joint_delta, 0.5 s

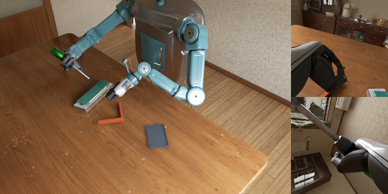R joints 58 27 -47 87 -5 9 19, 678 -43 313, 89 42 -17, -14 61 78, 0, tips 35 64 103, 20 38 67, 5 38 66. L joints 33 29 -41 128 1 -77 107, 528 89 161, 44 -64 -63, -82 -57 0, 0, tips 18 -39 106, 20 -51 108, 7 -45 63. Torso joints 256. Base. Camera 1092 1010 1044, -51 -57 -64, -74 67 -1

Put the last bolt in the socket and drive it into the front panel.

R446480516538482478470500t499501499i501509490m500508493 L514532526486620542486500t500496499i500503498m500500500 B500500500
